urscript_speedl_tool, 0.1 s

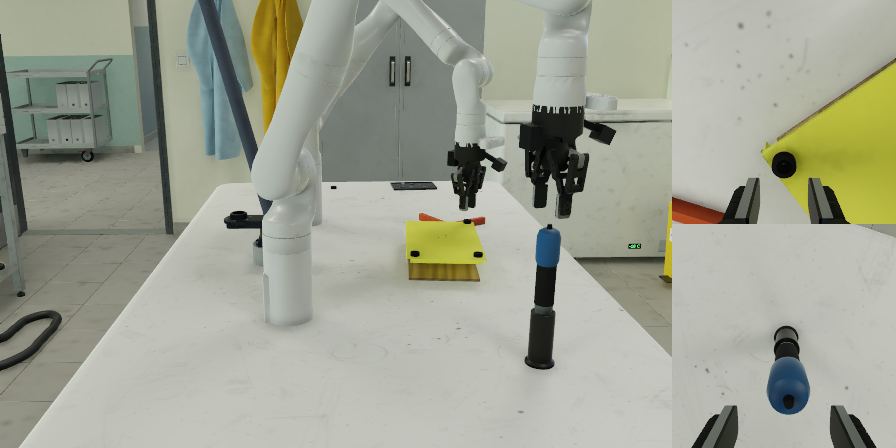R 331 266 1044, 0 100 0, 27 0 -96, 59. L 324 426 1685, 0 100 0, -65 0 -76, 32. Camera 1303, 0 28 96, 100 1 0

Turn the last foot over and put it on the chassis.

speedl(in_tool([0.000, 0.000, 0.000, 0.00, 0.00, 0.00]), a=5) # right
rq_move(80) # right
speedl(in_tool([0.001, 0.002, -0.004, 0.00, 0.00, 0.00]), a=5) # left
rq_move(161) # left
